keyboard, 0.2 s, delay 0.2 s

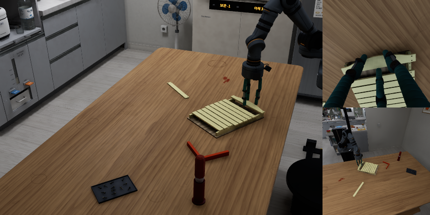R 420 898 1647, 0 100 0, 90 0 -43, 51. Base. Camera 945, -1 49 87, 100 2 0

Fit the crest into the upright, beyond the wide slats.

> f1 x5
